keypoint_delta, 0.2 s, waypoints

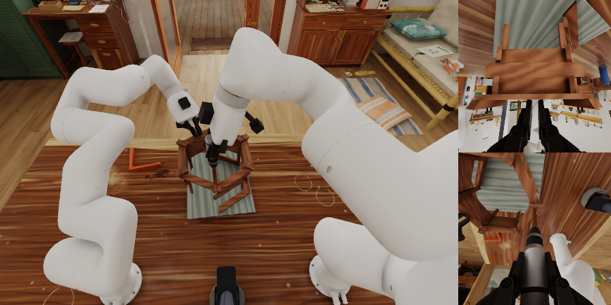R -43 429 380, -33 94 -7, 21 0 -98, 30. L -128 603 612, 50 55 -68, 81 -1 59, 10. Camera 804, 0 77 64, 100 0 0

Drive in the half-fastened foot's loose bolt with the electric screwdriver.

R501508498504500472492500530 L499506499503501502496500497
